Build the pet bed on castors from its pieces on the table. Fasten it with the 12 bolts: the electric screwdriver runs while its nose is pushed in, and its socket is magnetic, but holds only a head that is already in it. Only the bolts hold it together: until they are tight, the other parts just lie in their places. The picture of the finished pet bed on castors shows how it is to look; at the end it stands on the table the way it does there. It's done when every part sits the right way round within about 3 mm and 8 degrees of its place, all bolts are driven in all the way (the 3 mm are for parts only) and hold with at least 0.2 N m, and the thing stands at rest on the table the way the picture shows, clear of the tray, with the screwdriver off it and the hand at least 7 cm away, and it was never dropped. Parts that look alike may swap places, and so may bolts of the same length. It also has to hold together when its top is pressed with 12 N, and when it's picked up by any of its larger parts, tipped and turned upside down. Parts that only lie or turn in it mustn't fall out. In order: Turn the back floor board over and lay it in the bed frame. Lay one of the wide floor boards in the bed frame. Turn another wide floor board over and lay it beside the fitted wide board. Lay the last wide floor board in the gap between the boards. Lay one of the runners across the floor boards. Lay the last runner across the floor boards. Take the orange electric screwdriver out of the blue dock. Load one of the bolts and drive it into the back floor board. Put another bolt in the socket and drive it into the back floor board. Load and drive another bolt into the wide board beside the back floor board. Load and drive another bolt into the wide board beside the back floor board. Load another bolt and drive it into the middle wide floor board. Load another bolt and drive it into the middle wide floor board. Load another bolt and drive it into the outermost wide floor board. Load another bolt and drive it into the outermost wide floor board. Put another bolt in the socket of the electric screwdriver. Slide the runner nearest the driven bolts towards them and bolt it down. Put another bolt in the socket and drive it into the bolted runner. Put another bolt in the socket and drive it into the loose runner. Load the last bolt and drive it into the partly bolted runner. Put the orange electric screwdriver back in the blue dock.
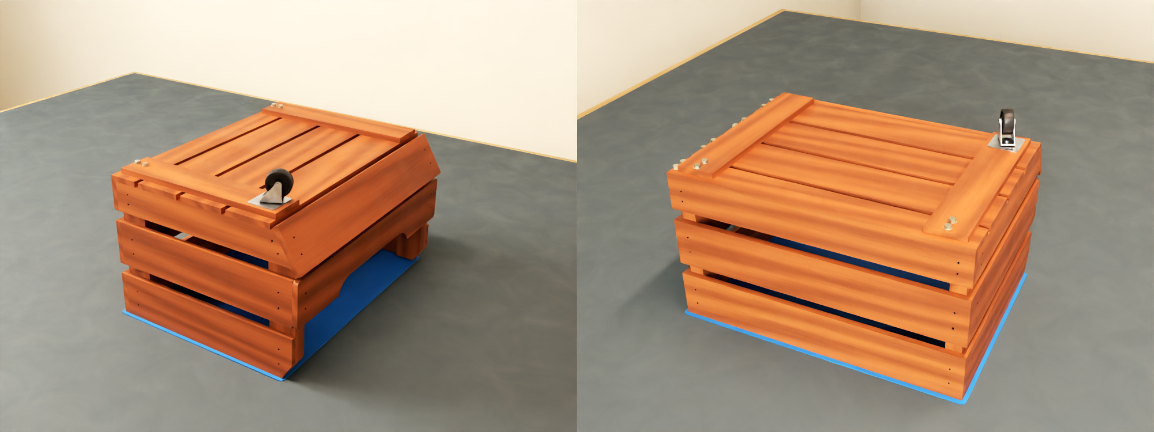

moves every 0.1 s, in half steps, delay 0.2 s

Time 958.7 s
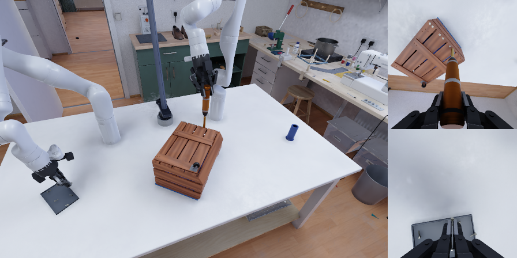C540 R374684380529595510565488425002e325554425 L517610445522587457588501547030e551524536

R609464499525514459500 L500510502
R612464506525512459500
R614462512525512459500
R611462518525512459500 L502510502
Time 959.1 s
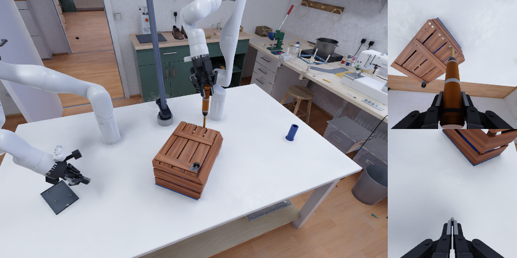C540 R397675379556580521553484416002e318566418 L517610445522587457588501547030e551524536

R608464523525512461500
R603462532527510460500
R601458538529508460500
R595456537529508460500
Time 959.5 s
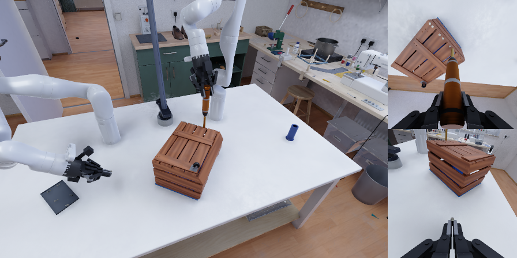C540 R420667384578556528542488410002e312580411 L517610445522587457588501547030e551524536

R591454531527506460500
R583456522526506465500
R575462517525504471500
R552478510518502480500
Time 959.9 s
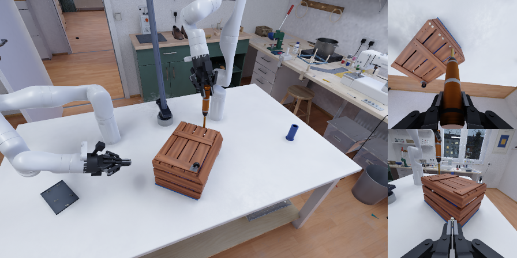C540 R439658390591527533535495407002e309599403 L517610445522587457588501547030e551524536

R529490504509502489500
R512496501503502494500
hold
hold
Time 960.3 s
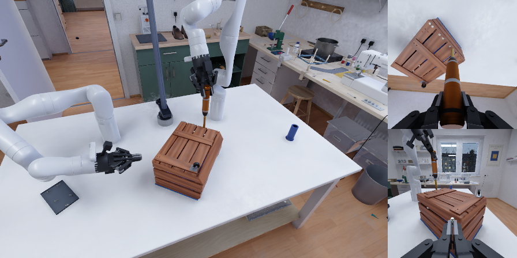C540 R447654392593515533534499406002e309609399 L517610445522587457588501547030e551524536

hold
hold
hold
hold
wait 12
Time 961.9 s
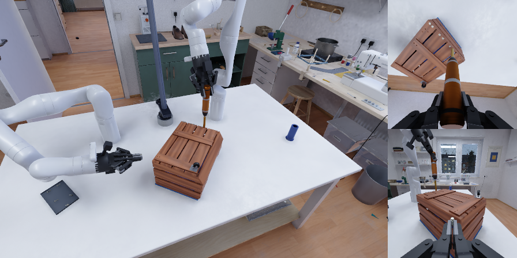C540 R447654392593515533534499406002e309610399 L517610445522587457588501547030e551524536

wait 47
L500508502
L502504502
L500496500
L500486500
L496476497
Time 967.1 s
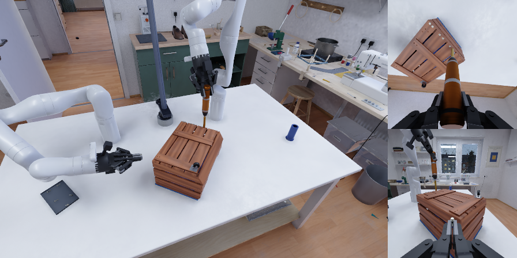C540 R447654392593515533534499406002e309610399 L517610445522587457589501547030e551524537

L489464493
L471470477
L450480458
L432486442
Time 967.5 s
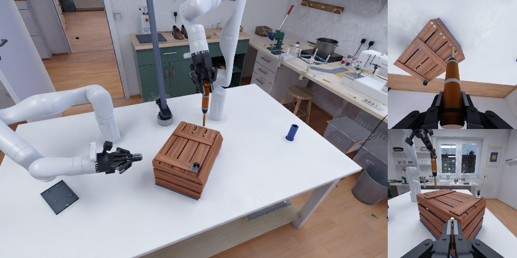C540 R447654392593515533534500406002e309610399 L516605444522588457588501547030e550524534

L421490435
L415490430
L414488426e438510407
L412488426
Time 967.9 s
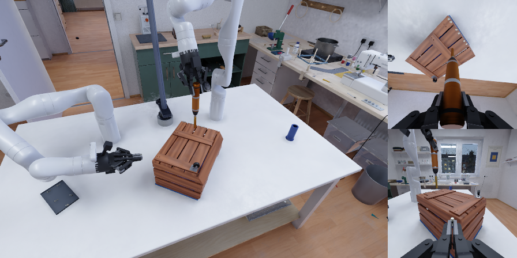C540 R447654392593515533534500406002e309609399 L503602433522588458588500547030e543523519

L408488427
L404490427
L406490427
L414490428
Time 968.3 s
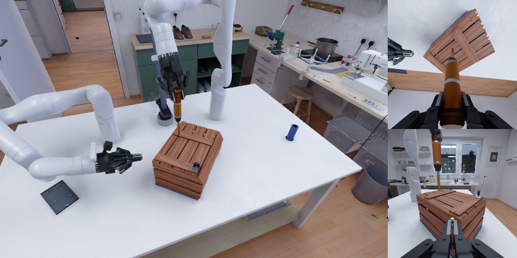C540 R447654392593515533534500406002e309609399 L481599416522588458588500547030e524529494

L423488433
L430492438
L435496446
L442502453
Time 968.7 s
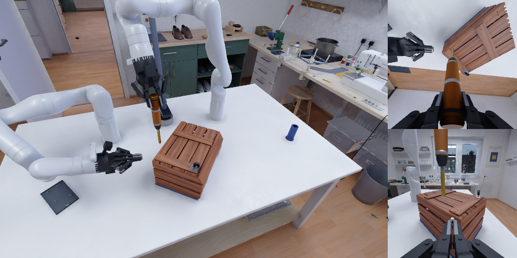C540 R447654392593515533534500406002e309609399 L463597401522588458588500547030e506540478

L452506468
L463510478
L478506489
L489502493
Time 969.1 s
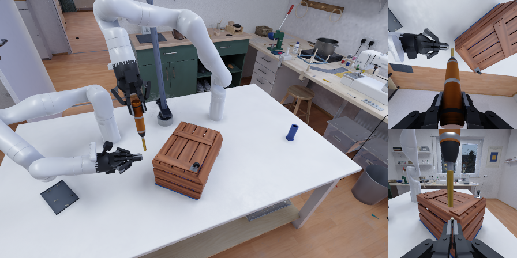C540 R447654392593515533534500406002e309609399 L452599393522588458588500547030e494551470

hold
hold
hold
hold
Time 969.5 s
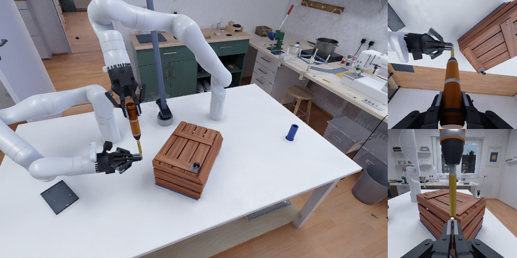C540 R447654391593515533534499406002e309610399 L449600391522588457588500547030e492552470

hold
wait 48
L500500500
L498504502
L500506502
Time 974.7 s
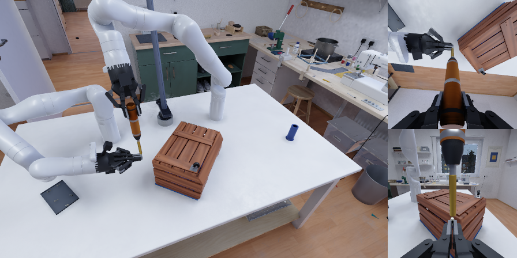C540 R447654392593515533534500406002e309610399 L450600391522588457588501547030e493552470

L500506502
L502506500
L502508500
R500498502 L502508500
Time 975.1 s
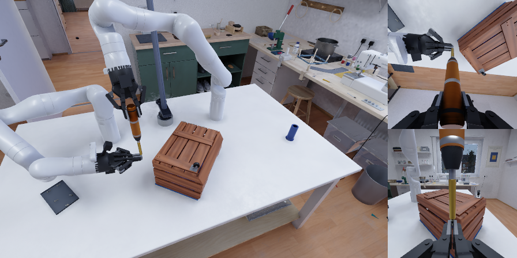C540 R447654391593515533534500406002e309610399 L450602391522588457588501547030e493551470

L500512500
L500514500
L498514500
L498512502
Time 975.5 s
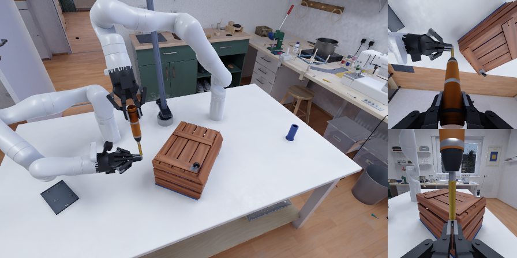C540 R447655392593515533533500406002e309609399 L450602391522588457588501547030e494551470

hold
R500496500 L498510502
hold
L498504500
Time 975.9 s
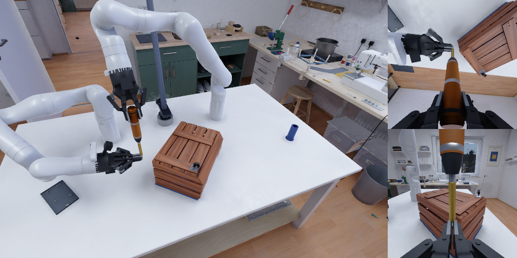C540 R447655392593515533534500406003e309609399 L450603392522587457588501547030e494550471

L498500498
L498500498
L498502498
hold
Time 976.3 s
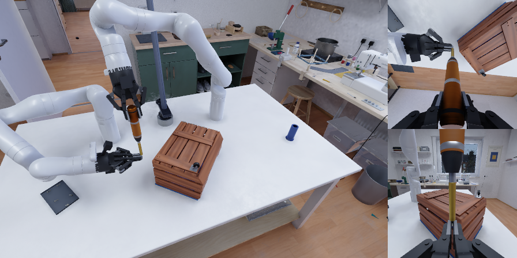C540 R447654392593515533534499406003e309609399 L450602392522588457588500547030e494551470

hold
hold
hold
hold
hold
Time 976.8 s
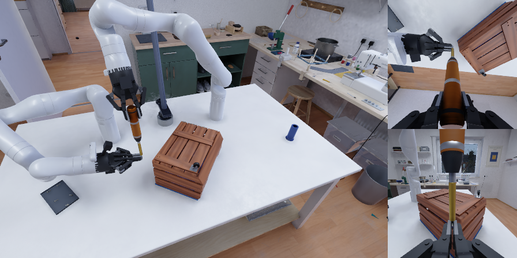C540 R447654392593515533534499406002e309609399 L450602391522588457588500547030e493551470

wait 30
R500500500500498500514
R500500500500498500506
hold
hold
hold
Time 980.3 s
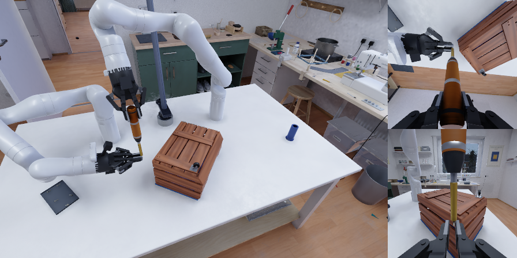C540 R447654392593515534535499406021e309609399 L450603391523587457588500547030e493551470

hold
hold
R500500500
hold
hold
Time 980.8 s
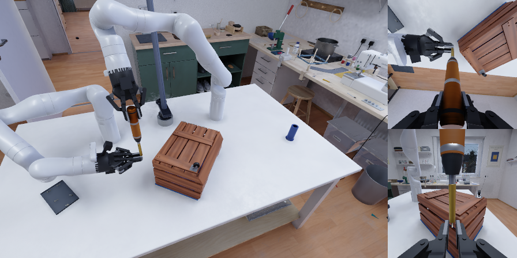C540 R447654392593515534534499406012e309609399 L450603391522588457588500547030e494551470

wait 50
R498500498
R496498497
R487498496502502502500
R473498493505502505500 L502496500
R452504490514504516500 L509494505
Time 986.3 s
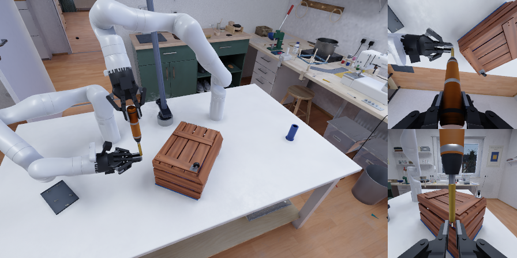C540 R445654391593515534534500406012e309608400 L450603391522588457588500547030e494551470

R432514486526508533500 L522492513
R421524484536514546500e527370535 L537490526
R423530483541518553500e561348525 L557492537
R427532481543522555497e594346511 L568492546
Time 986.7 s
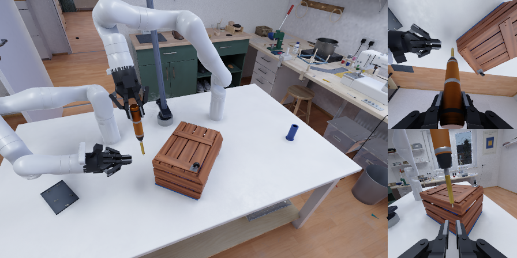C540 R434656389591526532528519406012e308598405 L453602393522587457588500547030e496549471

R431532478541526553500 L571492550
R433530476536528550500 L569496550
R433530476534530550500 L570496548
R429530477532532548500 L572496547
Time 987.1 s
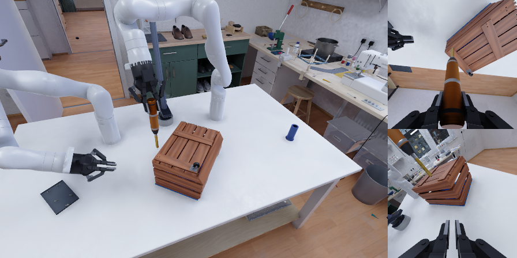C540 R418663385582550528497553415008e323568409 L467601403522587457589501546030e511537481

R425528479530536547500 L573496549
R419528484526538547500 L577500551
R420526492524540547500 L583500554
R417526498522546548500 L590498557
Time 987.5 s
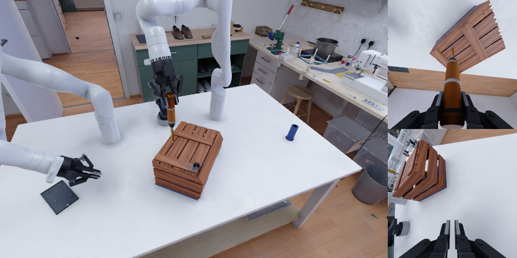C540 R400670380565572523452563438008e339552412 L485601414522587457589501547030e529527497

R414526505520548546500 L594496559
R412526509518550544500 L598498558
R413526513514552545500 L596500559
R413524515509554543500 L586500556
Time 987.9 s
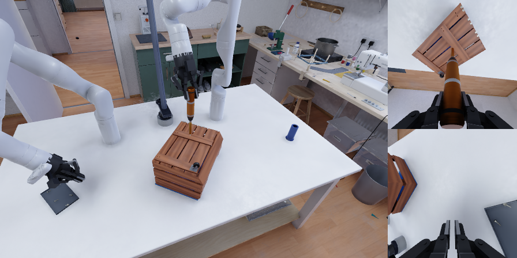C540 R382676381546587516417548472008e350544416 L505601426522588457589501546030e542523517

R418524522507554539500 L572500547
R423524528505552540500 L561502539
R429526529501552538500 L548506528
R435526526496554537500 L530510518
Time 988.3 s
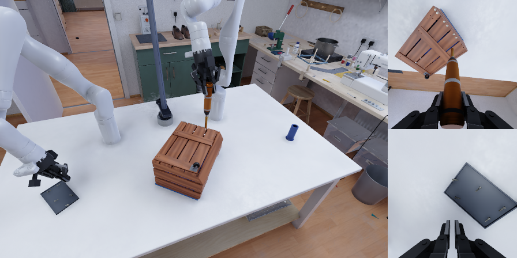C540 R364681385523597508403522512008e360538420 L521602437522588457589501546030e549524535

R442528523496550531500 L518510512
R460530517497536523500 L509508509
R477530513498522516500
R495522507
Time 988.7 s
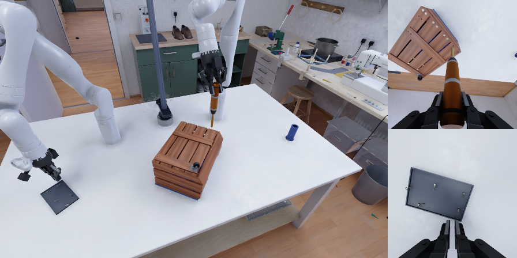C540 R351687390504600501411503545008e366536420 L526604440522588457588501547030e551525540

R502514502499502504500
hold
hold
R500500500
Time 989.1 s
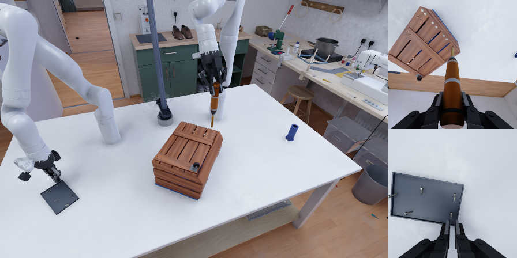C540 R351690390500600500413500549008e367537417 L526604440522588457588500547030e551525539

hold
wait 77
R500506500500508500500 L500500502
R500514500500518500500 L499502504
R504520500500524500500 L499504504
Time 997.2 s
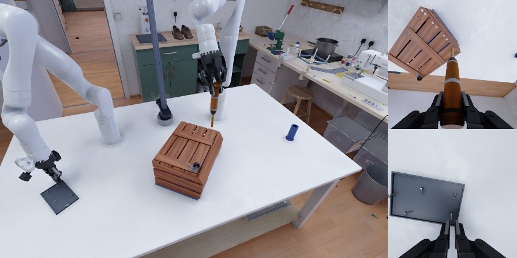C540 R351690390500600499414500551008e368538416 L526605440522588457588500547030e551525539

R504520500500522500500 L498504502
R504516500500514500500 L500504500
R502510500 L500504500
R504504498 L500504500
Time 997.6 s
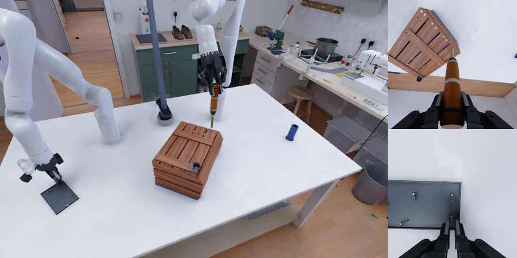C540 R351694391500600500422500563008e367540412 L526606440522588457588501547030e551525540

R506502497 L498504500
R506502497
R504504498
hold
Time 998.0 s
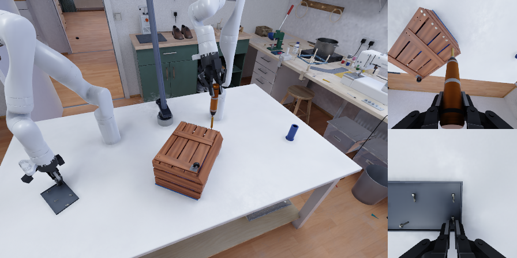C540 R352695390500600500422500563008e368541411 L526606440522588457588500547030e551525539

hold
R500502500
hold
R500502500
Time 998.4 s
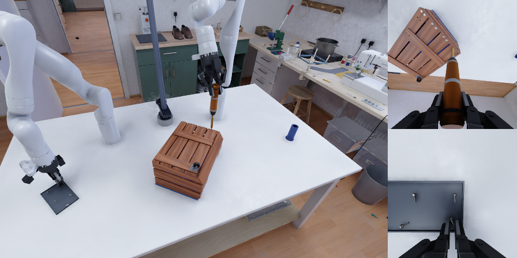C540 R352695390500600499422500563008e368541411 L526606440522588457588500547030e551525539

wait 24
L500502502
L500496502
L500492502
hold
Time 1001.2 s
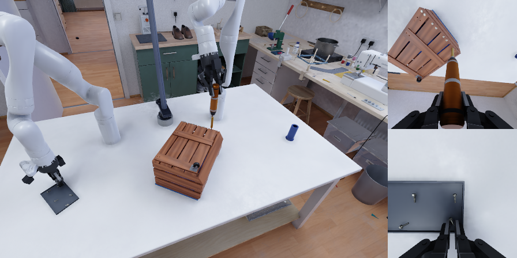C540 R352696390500600499422500563008e367541411 L526606440522588457588500547030e551525539

L498496500
L498502498
L498504498
L500506500
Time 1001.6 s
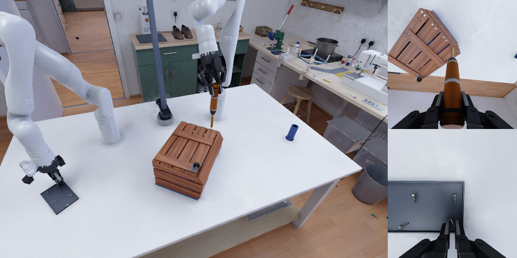C540 R352696390500600499422500563008e367541411 L526606441522588457588501547030e551525539

L500504502
hold
hold
hold
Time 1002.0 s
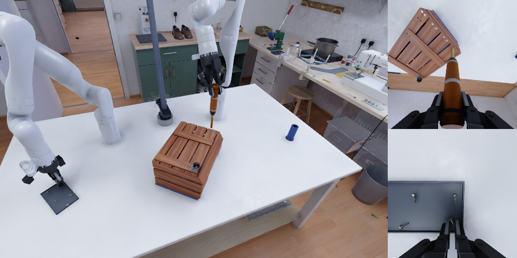C540 R352696390500600499422500563008e367541411 L526606440522588457588501547030e551525539

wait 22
L502500500
L502496500
L502494502
hold
L500498500
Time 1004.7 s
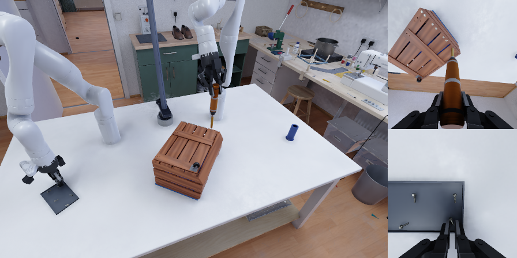C540 R352696390500600499422500563008e367541411 L526606441522588457588500547030e551525540

L498502500
L498504500
L500504500
hold
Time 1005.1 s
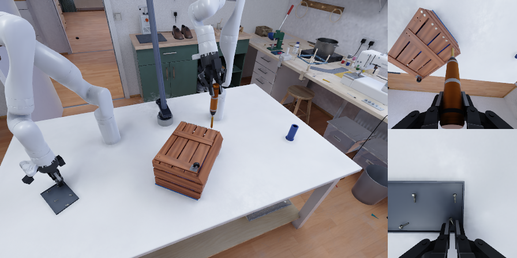C540 R352696390500600499422500563008e367541411 L526606441522588457588501547030e551525540

hold
L500498502
hold
hold
hold
